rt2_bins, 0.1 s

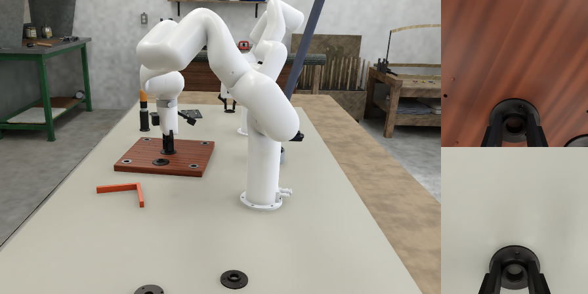R 160 -694 30, 0 0 -100, -100 0 0, 30. L 387 5 55, -1 0 -100, -38 92 0, 27. Camera 164 1414 565, 2 -94 -34, -100 -3 2

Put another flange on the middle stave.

0 128 128 128 128 128 128 206 128 128 128 128 128 128 205
